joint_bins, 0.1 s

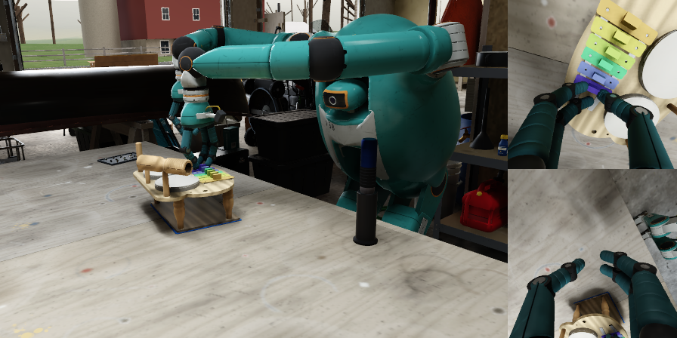R joints 79 95 -56 117 -83 84 76, 430 -352 140, 1 0 -100, -84 55 -1, 21, tips 0 -20 145, 12 19 146, -12 19 147. L joints 111 15 -73 54 -93 90 76, 552 -92 111, 0 0 -100, 97 23 0, 7, tips 0 15 145, 12 -14 147, -12 -5 145. Torso joints 416. Base. Camera 1101 837 383, -59 -77 -26, -79 61 -3

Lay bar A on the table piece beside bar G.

128 128 128 128 128 128 128 44 128 128 128 128 128 128 128 128 128 128 128 128 128 128 128 128 0 128 128 128 128 128 128 128 128 128 128 128 128 128
